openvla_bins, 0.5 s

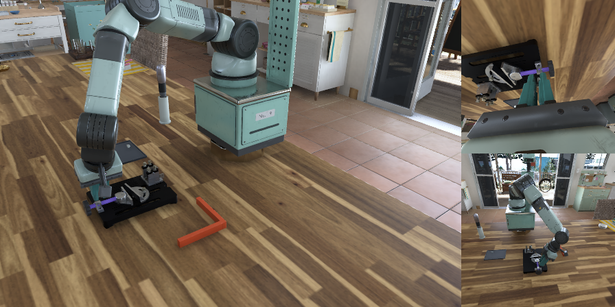R -326 96 927, -25 63 73, -83 26 -50, 11. Camera 613, 1 -88 -47

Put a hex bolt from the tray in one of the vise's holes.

129 144 132 128 128 128 0
